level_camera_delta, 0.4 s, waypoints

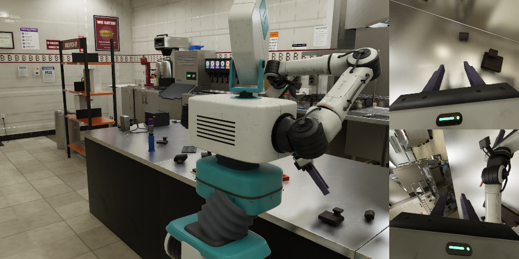R 405 161 1390, 47 51 72, -63 77 -13, 41. L 543 519 1292, 55 79 -26, -33 -7 -94, 62. Base. Camera 588, 0 20 98, 100 0 0

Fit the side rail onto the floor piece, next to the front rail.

R500500500500500500500 L603527402500523481500 B500500500
